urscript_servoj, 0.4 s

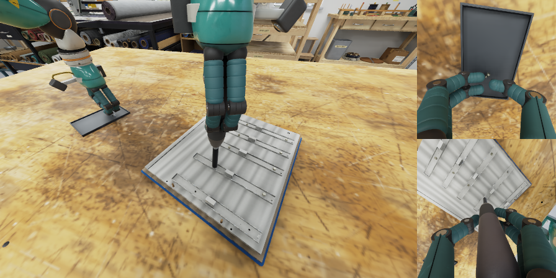R joints 104 25 -90 98 -82 74 67, 359 57 153, -6 -1 -100, -91 -41 5, 20, tips 0 -18 143, 12 21 145, -12 18 146. L joints 63 71 -76 75 -89 64 89, 481 444 15, 0 0 -100, 31 95 0, 6, tips 0 12 129, 12 -11 131, -12 -11 131. Torso joints 481. Base. Head 15 45. Camera 186 21 278, 68 18 -71, 26 -97 0
servoj([1.8165, 0.4410, -1.5686, 1.7021, -1.4239, 1.2871, 1.1649]) # right
rq_move(214) # right
set_thumb([0.000, -0.018, 0.143]) # right
set_index([0.012, 0.021, 0.145]) # right
set_middle([-0.012, 0.018, 0.146]) # right
servoj([1.0929, 1.2310, -1.3243, 1.3076, -1.5605, 1.1204, 1.5608]) # left
rq_move(242) # left
set_thumb([0.000, 0.012, 0.129]) # left
set_index([0.012, -0.011, 0.131]) # left
set_middle([-0.012, -0.011, 0.131]) # left
set_torso([0.481])
set_base([0.000, 0.000, 0.0000])
set_head([0.2632, 0.7862])

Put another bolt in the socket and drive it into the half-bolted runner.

servoj([1.8135, 0.4405, -1.5725, 1.7021, -1.4284, 1.2846, 1.1640]) # right
rq_move(244) # right
set_thumb([0.000, 0.004, 0.133]) # right
set_index([0.012, -0.002, 0.136]) # right
set_middle([-0.012, 0.004, 0.141]) # right
servoj([1.0942, 1.2321, -1.3234, 1.3083, -1.5603, 1.1208, 1.5607]) # left
set_middle([-0.012, -0.010, 0.131]) # left
set_head([0.2607, 0.7854])
